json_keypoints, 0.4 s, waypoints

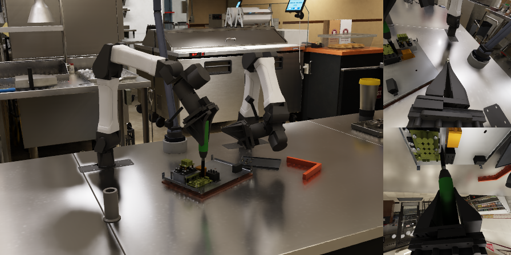R 377 -48 910, 48 38 -79, -62 78 0, 30. L 223 110 891, -28 -93 -25, -96 29 0, 1. Camera 1538 -589 1307, -89 38 -26, 40 92 -2
{"right": {"points": [320.0, -93.4, 1004.9, 392.8, -68.0, 909.6, 361.6, -28.5, 909.5]}, "left": {"points": [256.7, 221.4, 920.6, 212.5, 113.3, 890.9, 232.9, 107.0, 890.9]}}

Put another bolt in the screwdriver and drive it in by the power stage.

{"right": {"points": [319.3, -93.9, 1006.6, 389.4, -64.3, 911.6, 364.3, -32.6, 911.6]}, "left": {"points": [256.8, 221.5, 920.6, 213.2, 113.3, 890.7, 232.4, 107.4, 890.8]}}
